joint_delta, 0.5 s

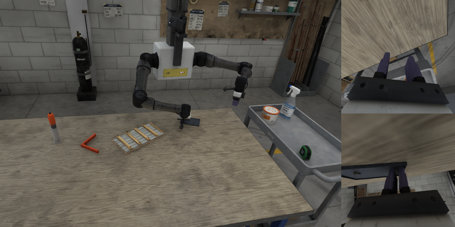R joints 65 22 -88 92 102 -86 -96, 400 -18 24, -55 17 -82, -28 -96 0, 9. L joints 74 68 -75 112 85 -93 90, 465 370 169, 0 0 -100, -73 68 0, 39. Torso joints 269. Base. Camera 1700 -562 969, -80 27 -54, 28 96 6

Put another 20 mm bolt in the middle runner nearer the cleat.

R499500499502499502502497 L500501500500501500500500 B500500500
